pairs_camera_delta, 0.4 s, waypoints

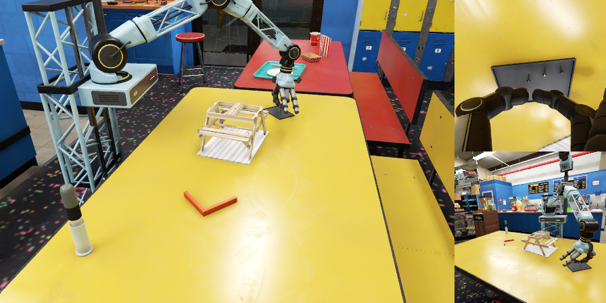R 269 -238 1823, -13 90 41, 35 43 -83, 4, tips 0 -15 158, 30 125 157, 0 13 160, -30 125 157. Base. Camera 729, -1 -87 -49

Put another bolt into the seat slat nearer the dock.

position x=+4 y=+23 z=+17 thumb thumb_x=+0 thumb_y=+0 thumb_z=+1 index index_x=+0 index_y=+0 index_z=-1 middle middle_x=+0 middle_y=-1 middle_z=+0 ring ring_x=+0 ring_y=-1 ring_z=+0 | base forward=+0 left=+0 turn_left=+0.0
